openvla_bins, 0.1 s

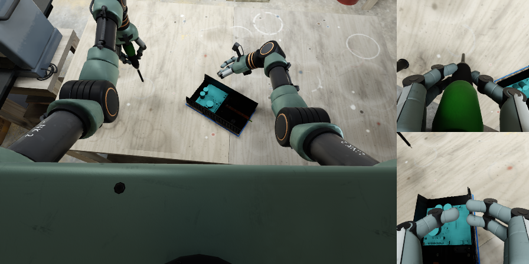R 98 -266 834, -65 -2 76, 56 -69 45, 9, tips 0 -14 129, 12 12 131, -12 12 131. L -252 -289 746, -4 35 93, 92 -35 17, 20, tips 0 19 145, 12 -16 146, -12 -19 146. Base. Camera 830, 0 -36 -93

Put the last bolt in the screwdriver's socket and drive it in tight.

128 128 128 128 128 128 17 128 128 128 128 128 128 128 128 128 128 128 128 128 128 128 10 128 128 128 128 128 128 128 128 128 127 107 128
